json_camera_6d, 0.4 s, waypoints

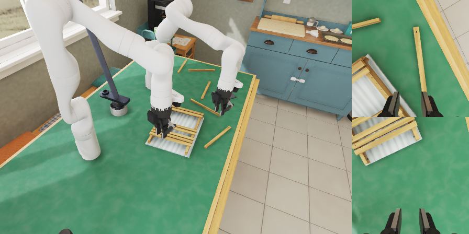R -57 56 850, -5 74 68, 72 49 -49, 24. L 224 -37 1107, -6 74 68, 59 57 -57, 30. Camera 889, 5 -74 -67
{"right": {"position": [-0.057, 0.056, 0.850], "rotation": [0.691, -0.463, 0.555, 0.721, 0.494, -0.486], "gripper": 0.024}, "left": {"position": [0.224, -0.037, 1.107], "rotation": [0.806, -0.367, 0.465, 0.590, 0.570, -0.572], "gripper": 0.030}}

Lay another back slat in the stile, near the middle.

{"right": {"position": [-0.057, 0.056, 0.850], "rotation": [0.691, -0.463, 0.555, 0.721, 0.495, -0.485], "gripper": 0.024}, "left": {"position": [0.266, -0.041, 1.099], "rotation": [0.711, -0.448, 0.541, 0.701, 0.505, -0.503], "gripper": 0.030}}
